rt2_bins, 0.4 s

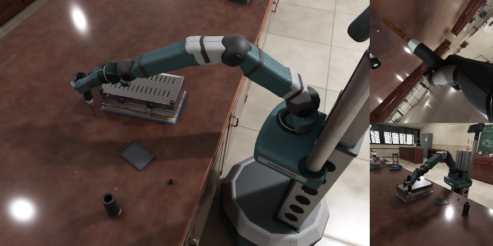R 810 365 189, 96 -16 -20, 13 98 -17, 0, tips 36 65 101, 20 36 72, 5 35 70. Base. Camera 13 847 944, 34 -53 -78, -84 -53 -1

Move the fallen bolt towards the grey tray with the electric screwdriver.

0 150 117 125 128 127 122 255 128 128 128 128 128 128 128 128 128 128 128 128
